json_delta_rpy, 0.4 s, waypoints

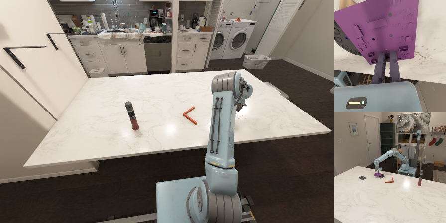R 533 -344 815, -1 0 -100, 48 -88 0, 10. Base. Camera 21 175 1397, 71 -8 -70, -12 -99 0

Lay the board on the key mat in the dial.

{"arm": {"position": {"x": -23.3, "y": 48.7, "z": -8.4}, "rotation": {"roll": -0.1, "pitch": -0.6, "yaw": -0.3}, "grip": 0.00}}
